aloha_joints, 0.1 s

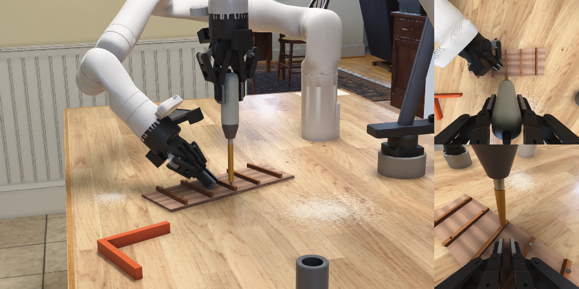R joints -1 76 -50 68 9 75 116, 431 -5 32, -64 37 -68, 50 87 0, 10. L joints 31 26 -20 94 10 62 16, 381 15 211, 1 0 -100, -94 -34 0, 36. Camera 678 1230 450, -21 -94 -27, -97 22 -3
[0.534, 0.449, -0.349, 1.638, 0.173, 1.081, 0.288, 0.42, -0.015, 1.329, -0.871, 1.192, 0.164, 1.301, 2.029, 0.12]

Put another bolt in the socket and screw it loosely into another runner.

[0.533, 0.452, -0.349, 1.650, 0.174, 1.069, 0.287, 0.30, -0.014, 1.334, -0.866, 1.195, 0.168, 1.295, 2.029, 0.12]
